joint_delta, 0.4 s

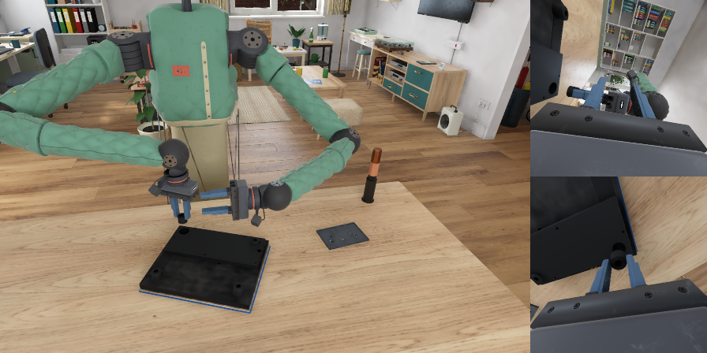R joints 78 38 -96 116 -105 82 -70, 645 -68 112, 0 0 -100, -50 -87 0, 28. L joints 41 41 -57 103 140 -40 6, 726 8 199, 1 -100 0, -1 0 100, 44. Torso joints 708. Base. Camera 1531 21 758, -84 17 -51, 19 98 1

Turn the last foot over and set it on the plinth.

R487498487490483484497472 L501500500501500501501500 T499 B500500500
